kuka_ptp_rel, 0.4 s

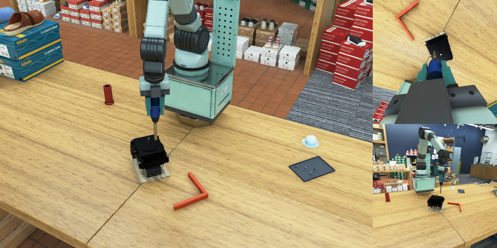R joints 3 23 19 112 -13 48 -16, 422 54 284, 0 -4 -100, 62 -78 3, 33. Camera 1320 670 973, -72 -40 -57, -48 88 0

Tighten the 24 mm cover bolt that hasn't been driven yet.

PTP_REL {A1 9.64, A2 -2.50, A3 -3.37, A4 3.06, A5 3.99, A6 -1.85, A7 -5.78}
GRIP(0.0)
